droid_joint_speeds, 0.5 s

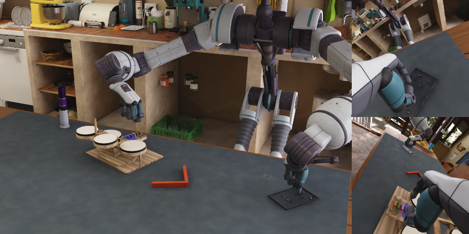R joints 58 60 -20 100 94 -81 -48, 664 -393 899, 0 0 -100, 35 94 0, 11, tips 24 36 134, 26 81 135, 8 54 92. L joints 108 39 -98 65 116 -100 -130, 731 305 789, -4 2 -100, 91 41 -3, 0, tips 24 -45 133, 27 -72 136, 9 -54 93. Torso joints 416. Base. Camera 2017 472 1547, -84 -41 -37, -44 90 0

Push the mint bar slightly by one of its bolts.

[0.00, -0.03, -0.03, -0.03, -0.01, -0.01, -0.08, 0.91, 0.000, 0.000, 0.000, 0.000, 0.000, 0.000, 0.000, 0.000, 0.000, 0.00, 0.00, 0.00, 0.00, 0.00, 0.00, 0.00, 1.00, 0.000, 0.000, 0.000, 0.000, 0.000, 0.000, 0.000, 0.000, 0.000, 0.000, 0.000, 0.000, 0.000]
